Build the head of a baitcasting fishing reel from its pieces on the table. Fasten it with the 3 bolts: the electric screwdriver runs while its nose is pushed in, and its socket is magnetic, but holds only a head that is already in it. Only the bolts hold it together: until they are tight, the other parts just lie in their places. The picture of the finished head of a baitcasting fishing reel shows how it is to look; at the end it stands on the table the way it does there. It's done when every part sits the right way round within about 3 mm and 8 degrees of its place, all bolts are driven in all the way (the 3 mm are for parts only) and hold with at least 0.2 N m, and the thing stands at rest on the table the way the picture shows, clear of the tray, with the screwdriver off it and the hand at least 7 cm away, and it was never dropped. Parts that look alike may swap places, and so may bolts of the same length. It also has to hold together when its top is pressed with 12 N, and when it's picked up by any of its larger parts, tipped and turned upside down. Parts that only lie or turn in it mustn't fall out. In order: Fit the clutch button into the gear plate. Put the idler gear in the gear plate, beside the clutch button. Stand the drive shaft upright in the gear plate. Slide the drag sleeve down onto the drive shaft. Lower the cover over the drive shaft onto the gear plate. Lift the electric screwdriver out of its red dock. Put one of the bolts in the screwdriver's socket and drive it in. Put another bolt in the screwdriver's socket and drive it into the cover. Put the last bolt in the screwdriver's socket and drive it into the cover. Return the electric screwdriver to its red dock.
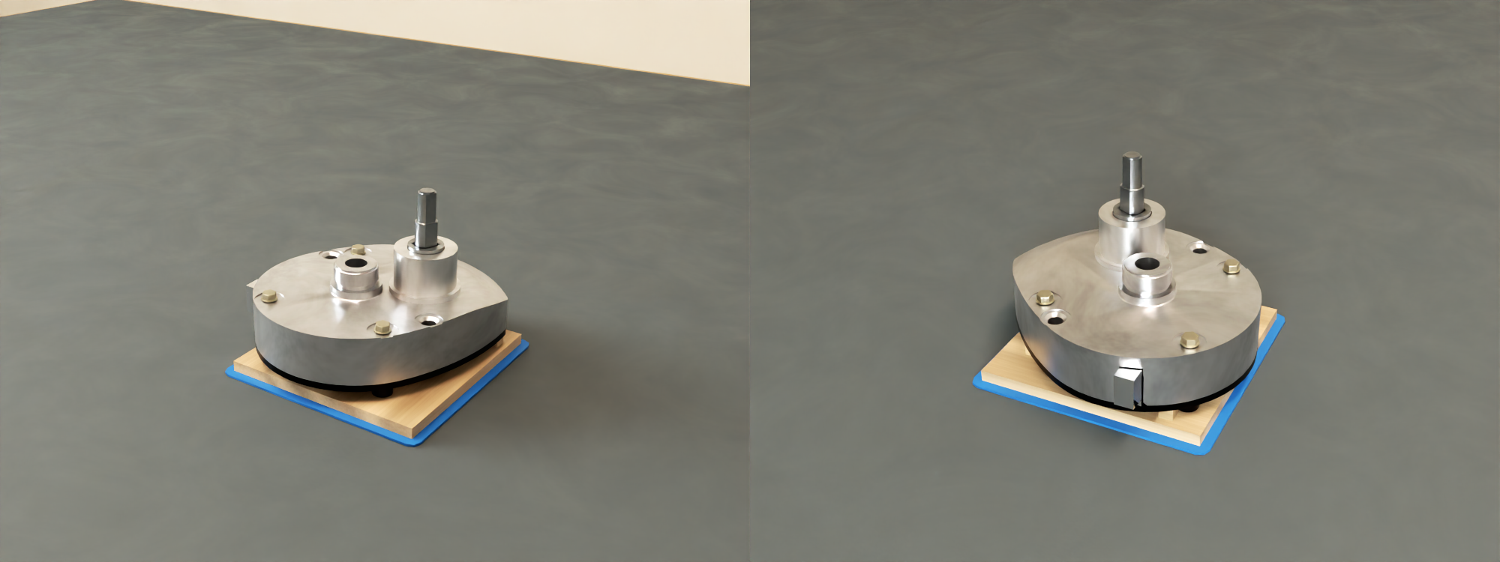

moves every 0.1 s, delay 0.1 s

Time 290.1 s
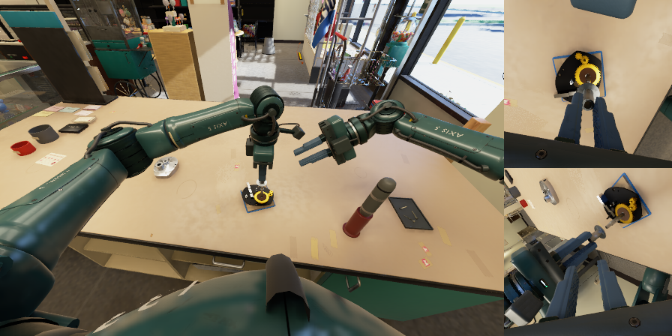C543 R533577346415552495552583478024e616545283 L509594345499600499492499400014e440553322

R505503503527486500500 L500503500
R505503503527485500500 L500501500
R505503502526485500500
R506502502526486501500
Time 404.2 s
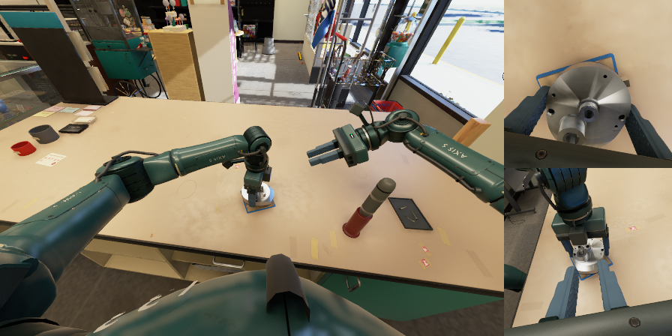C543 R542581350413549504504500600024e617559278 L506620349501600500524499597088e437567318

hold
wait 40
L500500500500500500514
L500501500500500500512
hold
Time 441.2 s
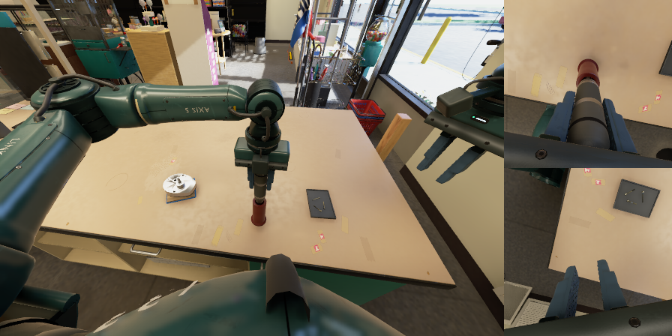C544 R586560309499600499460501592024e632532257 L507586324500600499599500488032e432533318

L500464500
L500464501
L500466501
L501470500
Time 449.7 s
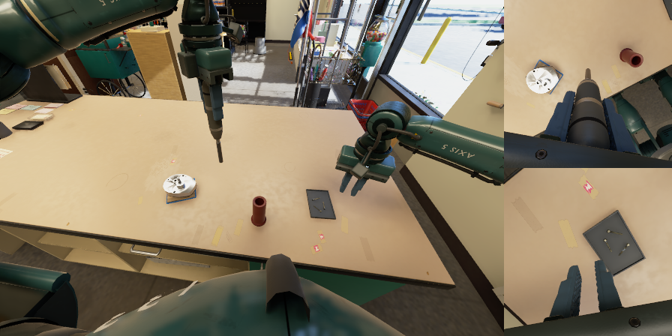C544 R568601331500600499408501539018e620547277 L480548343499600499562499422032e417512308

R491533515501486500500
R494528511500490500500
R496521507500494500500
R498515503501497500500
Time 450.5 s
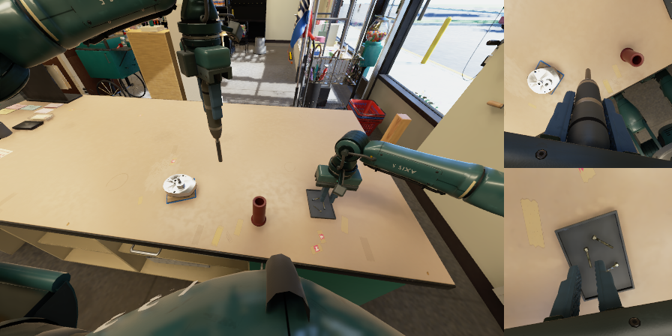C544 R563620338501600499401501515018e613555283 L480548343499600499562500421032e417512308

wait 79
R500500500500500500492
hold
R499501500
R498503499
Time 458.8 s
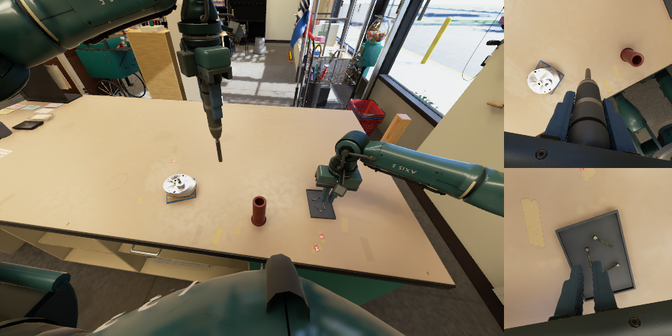C544 R563620338501600499401501515010e613555283 L480548343499600499562500421032e417512308

R498505499
R499505499500499500500
R499505499
R499505499
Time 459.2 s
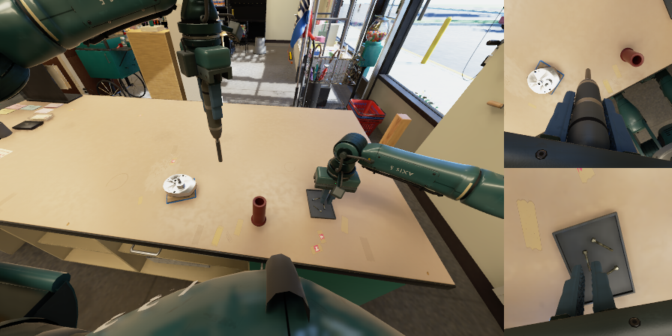C544 R562622338501600499401501515010e612556283 L480548343499600499562500421032e417512308

R499505499
R499505500
R499505500
R500505500
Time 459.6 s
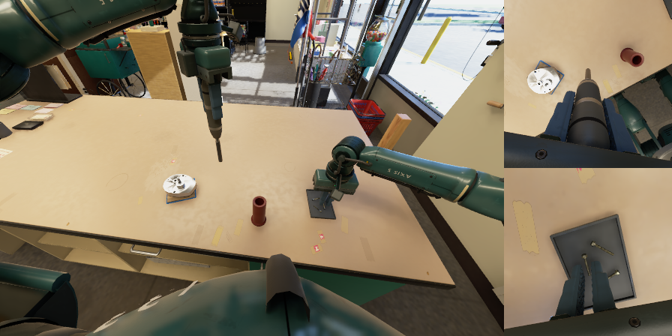C544 R562624338501600499401501515010e612557283 L480548343499600499562500421032e417512308

R500505499
R500505500
R500504500
R500500500
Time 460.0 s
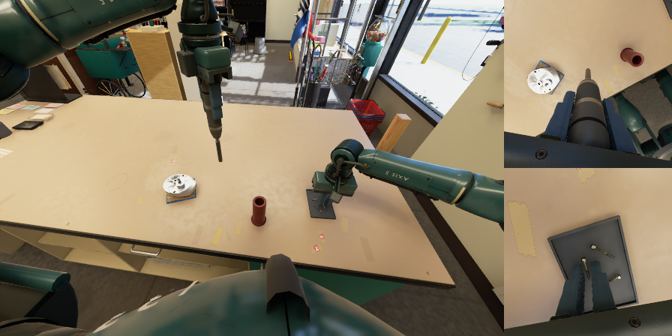C544 R562626338501600499401501515010e611558283 L480548343499600499562500421032e417512308

hold
hold
hold
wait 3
R500500500500500500497
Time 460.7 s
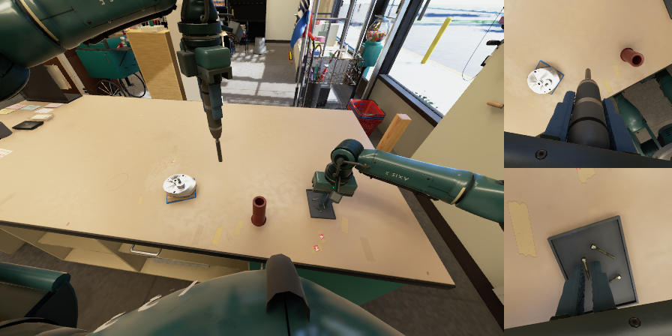C544 R562626338501600499401501515010e612558283 L480548343499600499562500421032e417512308

hold
R500500500500500500497
hold
R500498500500500500497
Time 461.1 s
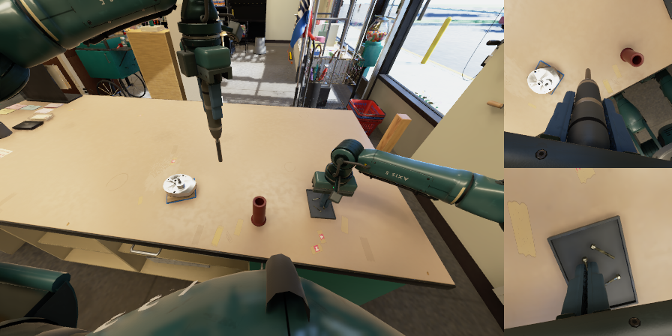C544 R562626338501600499401501515002e612558283 L480548343499600499562500421032e417512308

R500495500
R500489500
R500483500500500500504
R500481500
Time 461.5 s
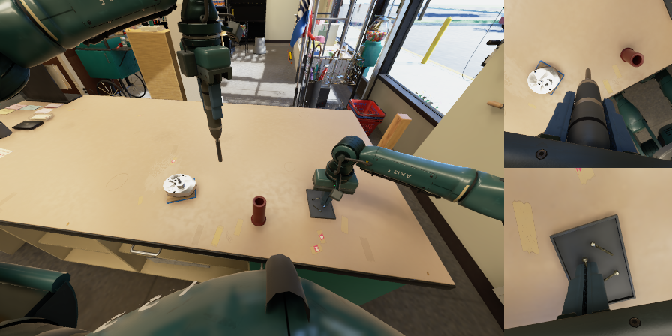C544 R562623338501600499401501514001e612557283 L480548343499600499562500421032e417512308

R500485499
R500491499
R500496500
hold
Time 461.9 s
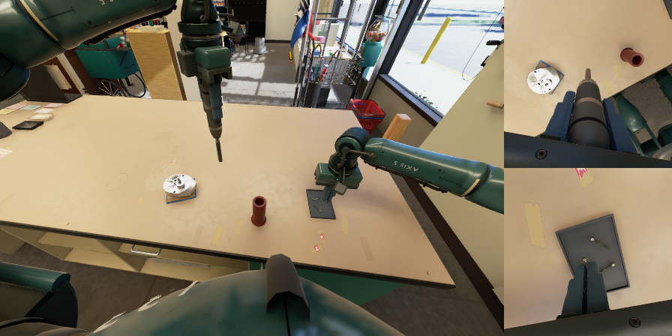C544 R562617337501600499401501515002e613554283 L480548343499600499562500421032e417512308

R500500500
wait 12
R499499500500501501500
R496499500498502502500
R490498500496504505500
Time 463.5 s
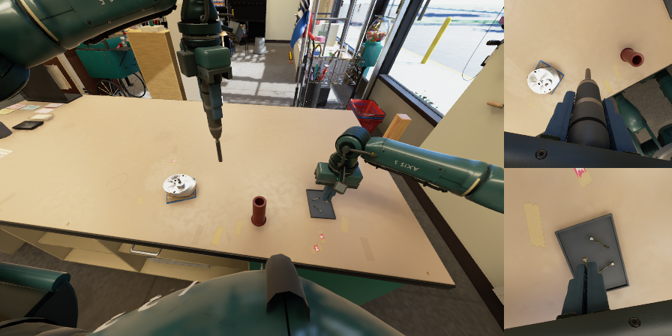C544 R561617338500600499401500516002e613554283 L480548343499600499562500421032e417512308

R483495500493506507500
R477493500490509510500
R470492500488512514500
R465491501486513516500
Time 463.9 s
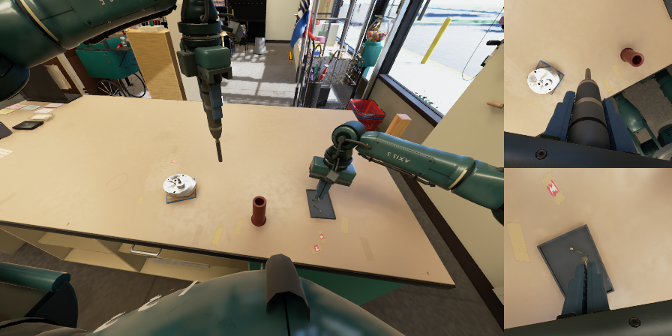C544 R553615338487598487404491527002e609555286 L480548343499600499562500421032e417512308

R462489502485514517500
R461487503484515517500
R462487503484515517500
R462486504485515517500
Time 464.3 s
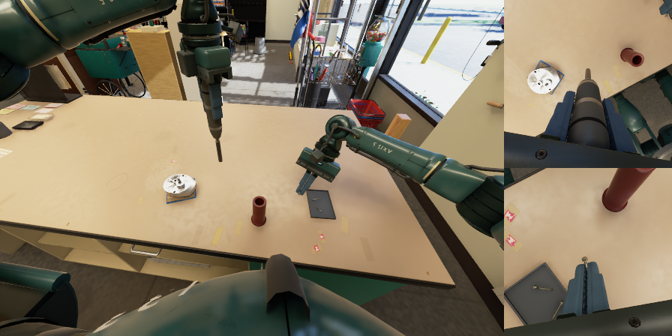C544 R537610338459586471417477551002e602559291 L480548343499600499562500421032e417512308

R463487504485516517500
R463486505484516518500
R463487505484515518500
R463486505485515517500
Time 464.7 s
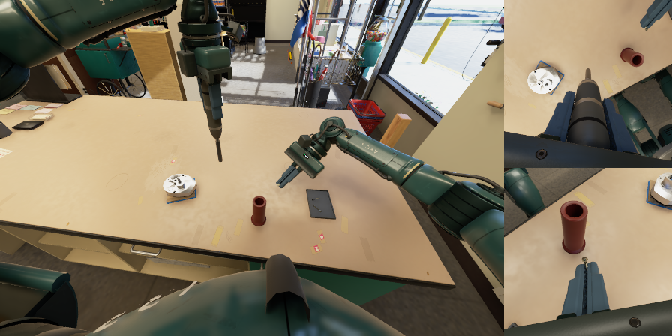C544 R520604340432564465438474574002e594565293 L480548343499600499562500421032e417512308

R463485506485515517500
R464485507484515517500
R464485508484516518500
R464485508485515517500
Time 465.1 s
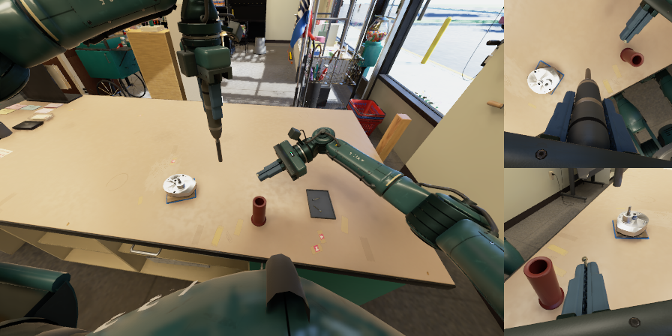C544 R504597343412537471462481591002e588573292 L480548343499600499562500421032e417512308

R467485506486514516500
R469487505488512514500
R471490504490510511500
R475493502493507507500
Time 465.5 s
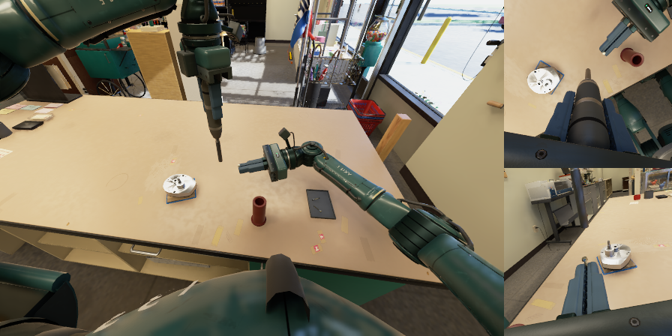C544 R490591345402511484483495598002e583581289 L480548343499600499562500421032e417512308

R481497501496504504500
R487499500498502502500
R492500500
R495500499
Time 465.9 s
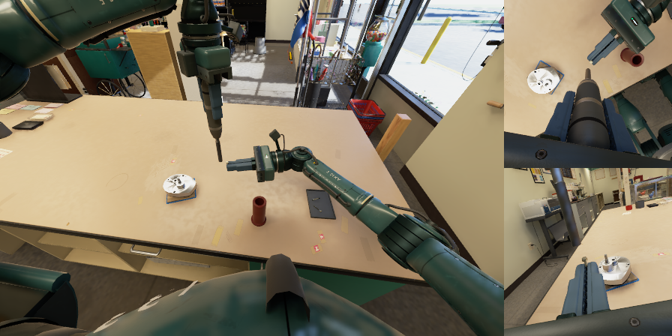C544 R483590345401505489489500599002e578584288 L480548343499600499562500421032e417512308

hold
hold
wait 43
L501500500
L502501501
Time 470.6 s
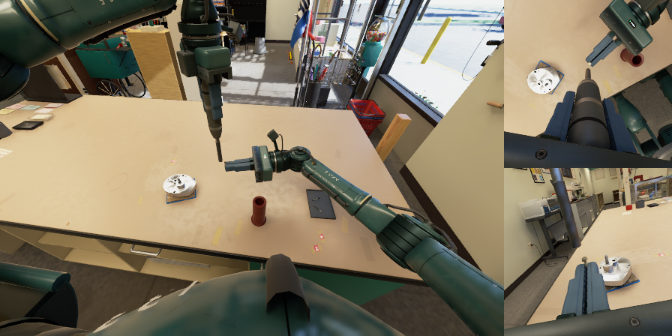C544 R482590345401505489489500599002e578584288 L480548343499600499562500421032e417512308

L503501502
L504501503
L504502503
L503502502
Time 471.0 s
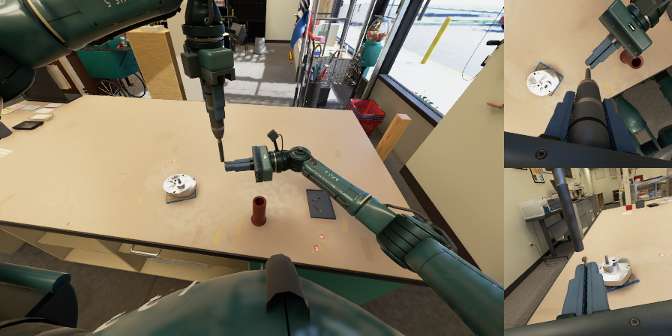C544 R482590345401505489489500599002e578584288 L481549344499600499562500421032e418513309

L503502502
L503502502
L502502501
L501502500
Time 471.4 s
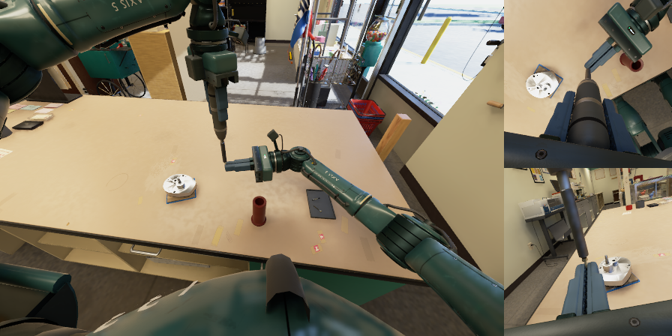C544 R482590345401505489489500599002e578584288 L482550345499600499562500421032e420513309

L500502499
L500502500
L500502500
L500498500
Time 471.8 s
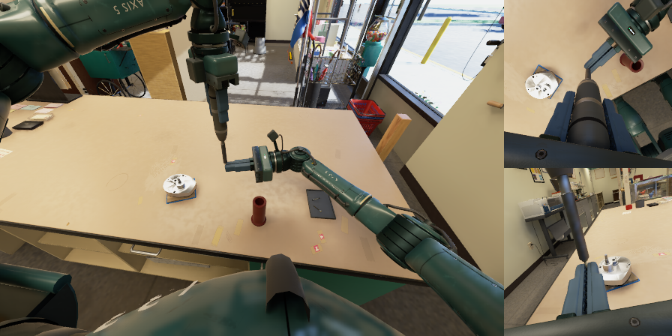C544 R482590345401506489489500599002e578584288 L482551345499600499562499421032e420514310

hold
hold
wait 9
L500500500500501500500
L500500500500507500500
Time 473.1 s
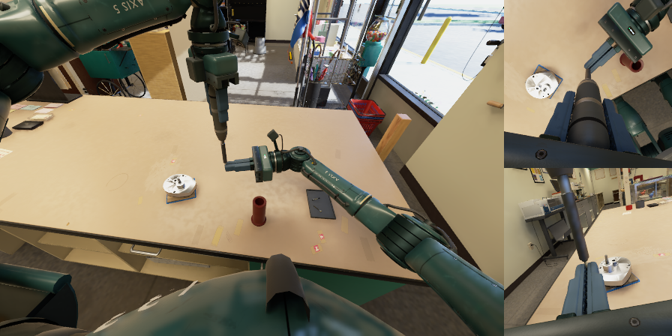C544 R482590345401505489489500599002e578584288 L482551345499600499562500421032e420514310

L500500500500514500500
L500500500500518500500
L500500500500518500500
L500499500500518500500
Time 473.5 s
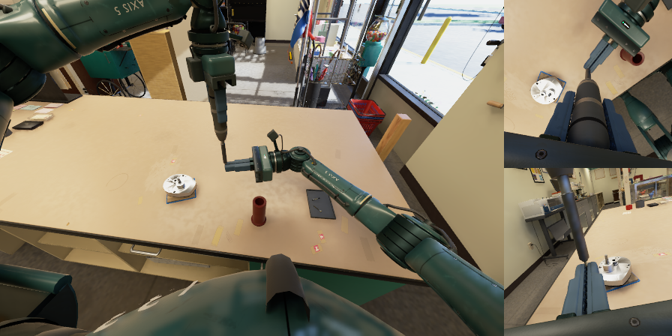C544 R482590345401505489489500599002e578584288 L482551345499600499547499412032e420514310

L500499500500518500500
L501500500500518500500
R500500500500500500490 L500500500500518500500
L500500500500518500500
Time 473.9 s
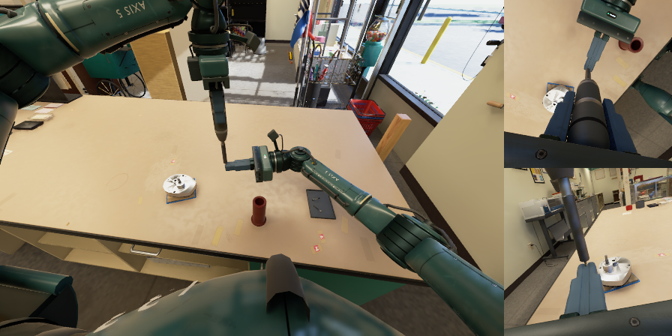C544 R482590345401505489489500599000e578584288 L482551346499600499522499402032e420516310

L500500500501518500500
L500500500500518500500
L500500500500517500500
L500500500500517500500
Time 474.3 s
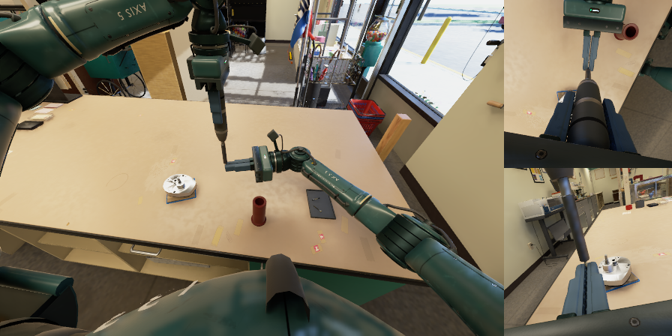C544 R482590345401505489489500599001e578584288 L482551346498600499494499400032e420517311

L501500500500518500500
L501499500500518500500
L500500499500518500500
L500500499500518499500
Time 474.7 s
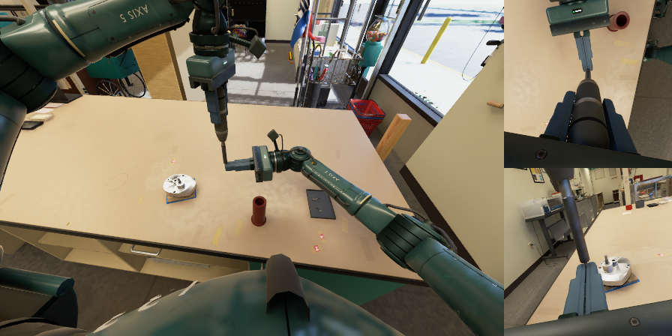C544 R482590345401505489489500599000e578584288 L482551346498600499468499405032e420518311

R500500499500500500504 L500499500500518499500
L500499500500518500500
R500500500500500500490 L500500500500517500500
L500500500500511500500
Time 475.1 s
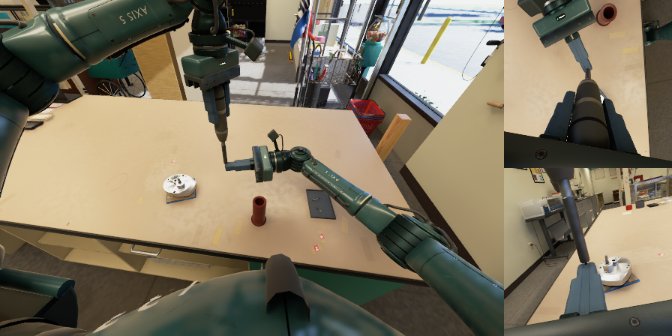C544 R482590345401505489489500599000e578584288 L482551346498600500444499417032e420519311

L500500500
hold
R500499500500500500504
hold
hold
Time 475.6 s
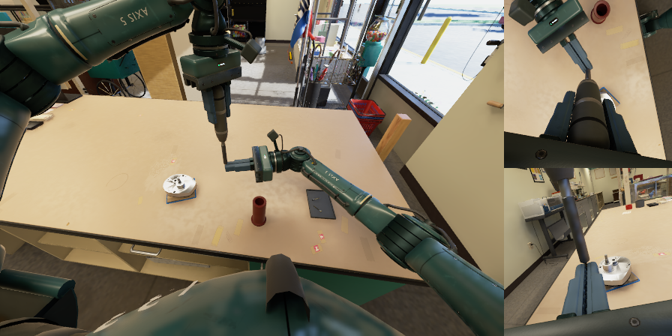C544 R482590345401506489489500599002e578584288 L482551346498600500436499423032e420519312

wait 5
Le504518506
hold
hold
hold
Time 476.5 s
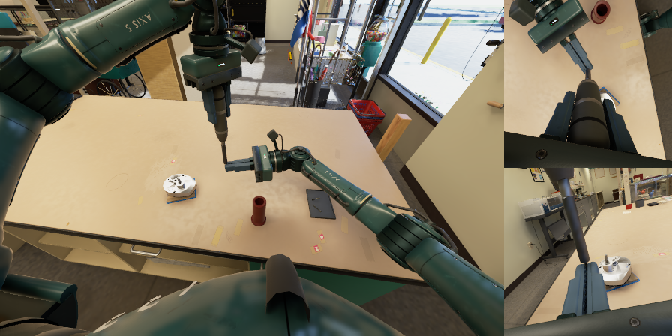C544 R482590346401506489489500599002e578584288 L482552346498600500436499423032e421524313

hold
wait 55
R500500500500500500514
R500500500500500500510
hold
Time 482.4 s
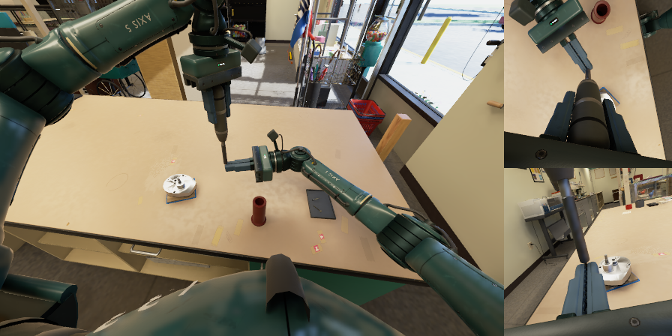C544 R482590345401506489489500599002e578584288 L482551346498600500436499423032e421524313

hold
R501501499
R503500499 L499499500e498496498
R508500500 L495500501e494493496
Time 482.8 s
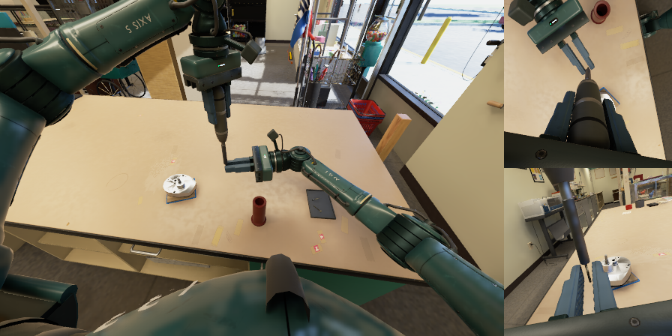C544 R482590345401506489489500599012e578584288 L482552346498600500436499423032e421524313

R512499501 L489501503e489491494
R518501500501499497503 L481504505e483491491
R524504500502499493500 L474507508e479492489
R530507499502499488500 L468511511
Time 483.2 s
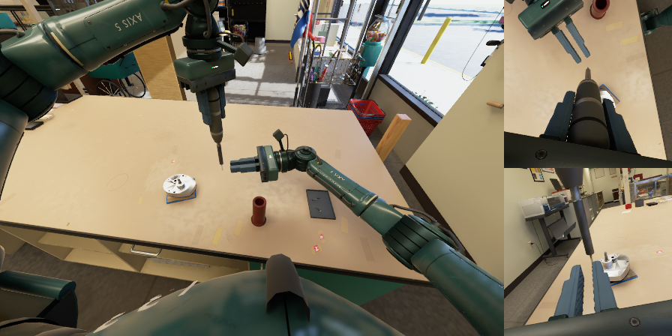C544 R487590346401507489489500599015e581584288 L478553347498600500436499423032e417521310

R535512499503498482500 L462513514
R540515498505497477503 L458516515
R543516497506496473500 L457516516
R545517496506496471500 L459517515
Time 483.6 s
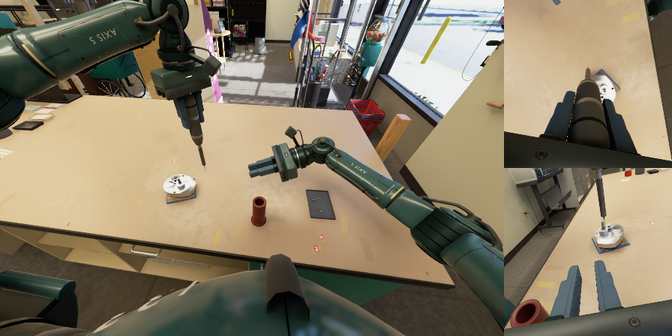C544 R502595345406532488486497599018e593576288 L462559353499600500436499423032e407523306

R546517497506496470500 L462517515501500500500
R547517497506496470500 L467517513
R547517497506496470500 L474516510
R548517497506496470500 L482515507
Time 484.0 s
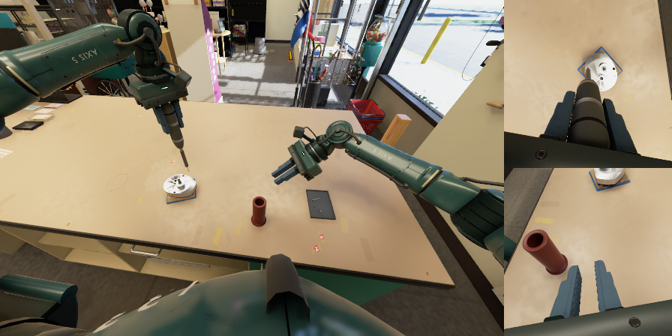C544 R521603344430570488479495598018e603563288 L445567359499600500436500423032e399528302

R548516497506497470500 L491512504
R548515497506497471500 L496508501
R547515498505496472500 L499505500
R541515499504497476500 L500502500
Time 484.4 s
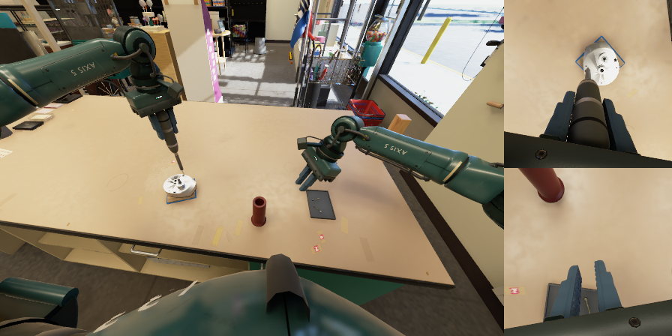C544 R542610343467594494472497596018e607554288 L440573361499600500436500423032e397531300

R532516500504498480500 L501500500
R522516500503498486500
R513515500501499492500
R506512500501499496500
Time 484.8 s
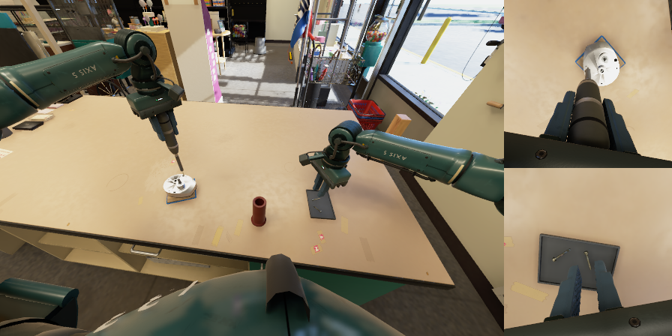C544 R557617343496600499468500595018e608551288 L440574361499600500436500423032e397531300

R501508500
R500504500
R500502500
hold
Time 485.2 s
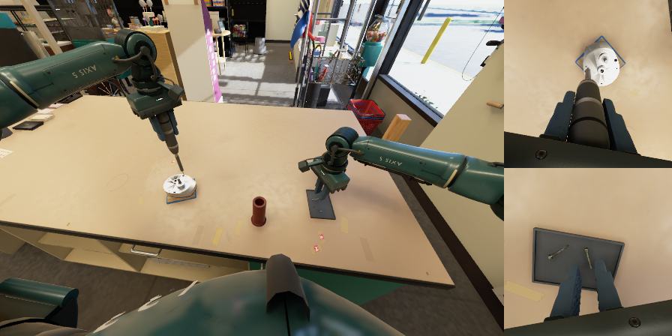C544 R558621343500600500467500594018e608552288 L440574361499600500436500423032e397531300

hold
hold
hold
hold
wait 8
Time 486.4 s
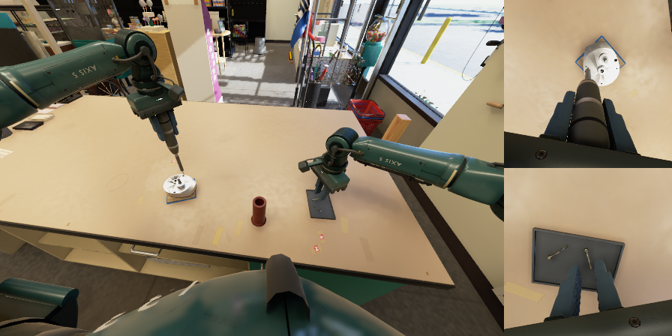C544 R558621343500600500467500595018e608553288 L440574361499600500436500423032e397531300

hold
hold
hold
hold
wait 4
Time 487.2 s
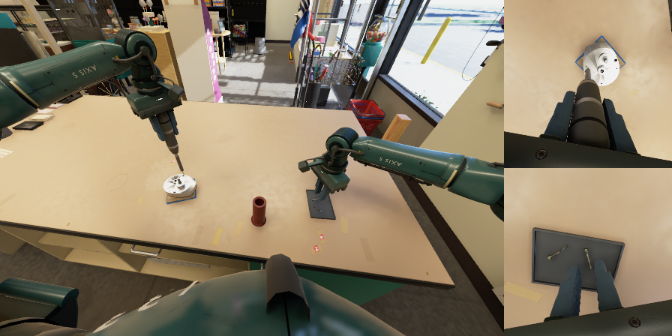C544 R558621343500600500467500595018e608553288 L440574361499600500436500423032e397531300

hold
hold
hold
hold
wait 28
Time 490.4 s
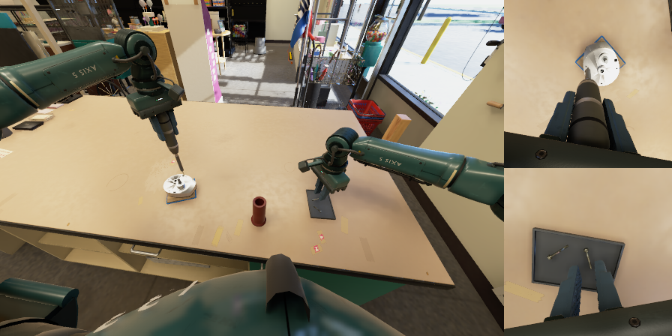C544 R558621343500600500467500594018e608553288 L440574361499600500436500423032e397531300

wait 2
L501501500
L501502501
L502503502
L502503502
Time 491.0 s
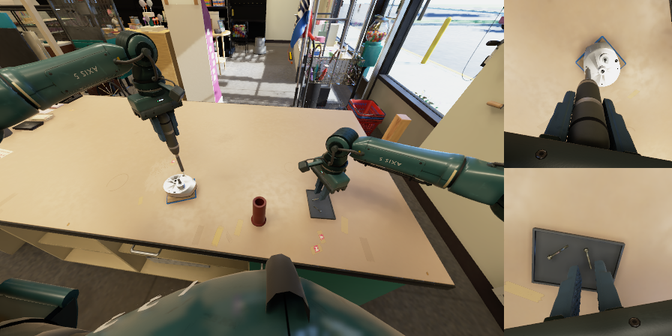C544 R558621343500600500467500594018e608553288 L440575361499600500436500423032e397532301

L502503501
L501503501
L500502501
L500502500e500497500
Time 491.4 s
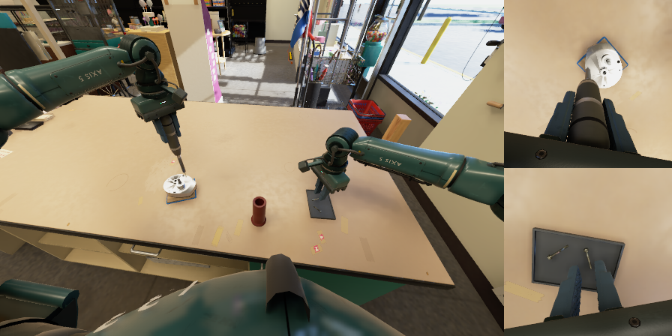C544 R558621343500600500467500594018e608553288 L441576362499600500436500423032e398532301

L500499500
hold
L500499500
hold
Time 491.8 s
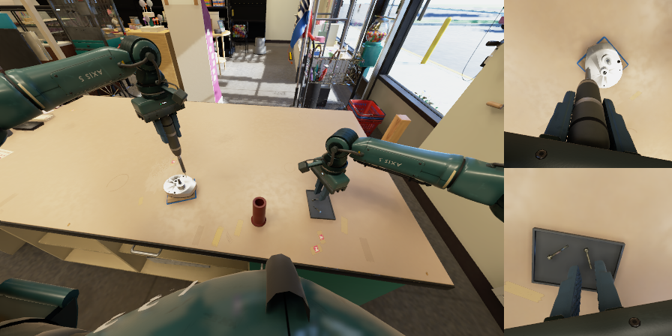C544 R558621343500600500467500595018e608553288 L441577362499600500436499423032e398532301

hold
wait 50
L500498500
hold
L499497500
